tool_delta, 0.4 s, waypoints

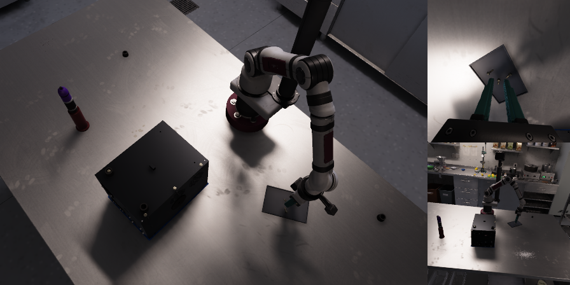R 295 1041 362, -9 99 10, -76 0 -65, 22. Camera 1078, 4 88 48, 100 -4 0

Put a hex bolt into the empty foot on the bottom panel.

R503499509500500497491
